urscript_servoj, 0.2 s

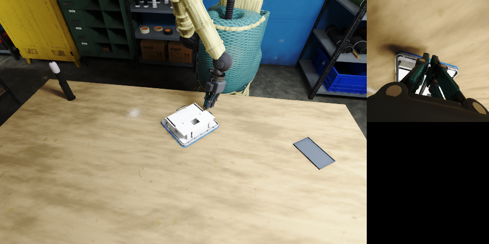R joints 150 1 53 126 -55 -46 -66, 488 110 62, 20 -9 -98, 39 92 -1, 6. Torso joints 395. Base. Camera 1216 382 750, -59 -34 -73, -50 87 -1
servoj([2.6188, 0.0176, 0.9271, 2.1923, -0.9536, -0.8111, -1.1534])
rq_move(241)
set_torso([0.395])
set_base([0.000, 0.000, 0.0000])

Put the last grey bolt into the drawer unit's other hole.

servoj([2.6104, -0.0078, 0.9057, 2.2058, -0.9807, -0.7678, -1.1251])
rq_move(254)
set_base([0.000, 0.000, 0.0005])
